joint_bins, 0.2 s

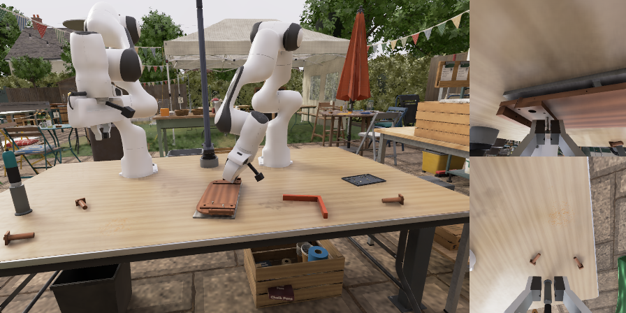R joints 24 -11 -20 140 -5 50 -66, 519 -329 271, 0 0 -100, 96 -28 0, 15. L joints 7 20 31 149 45 22 -130, 361 85 44, -27 -33 -91, 83 -56 -4, 6. Camera 1301 -38 380, -96 13 -25, 14 99 -3

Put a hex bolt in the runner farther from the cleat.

128 128 128 128 128 128 128 47 128 129 128 128 128 127 128 0
